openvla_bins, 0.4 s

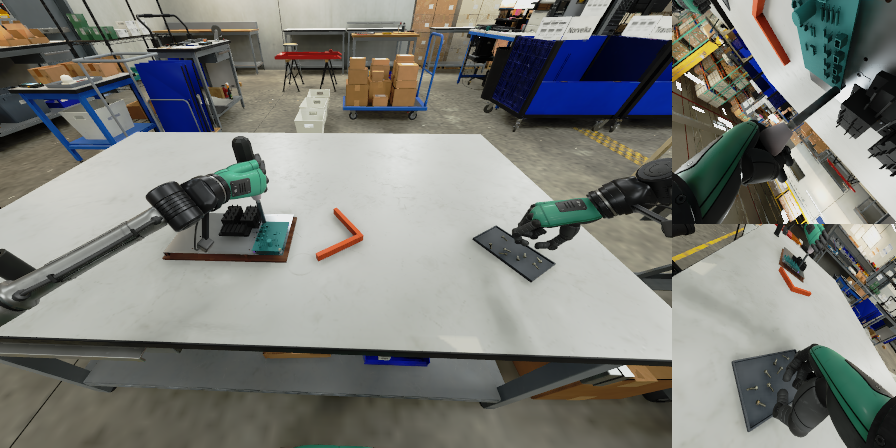R 457 54 530, -1 72 69, -95 -23 23, 4, tips 17 34 107, 18 61 108, 6 44 74, -10 41 65, -21 39 59. L -209 -128 551, -27 -56 79, -96 5 -29, 0, tips 16 -62 116, 22 -47 118, 5 -32 116, -10 -37 75, -23 -36 72. Base. Head 2 29. Camera 433, -1 -73 -69

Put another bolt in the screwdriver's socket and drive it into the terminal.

128 128 128 128 128 128 10 128 128 128 128 128 128 128 128 128 128 128 128 128 128 128 128 128 128 128 128 128 1 128 128 128 128 128 128 128 128 128 128 128 128 128 128 128 128 128 128 128 128
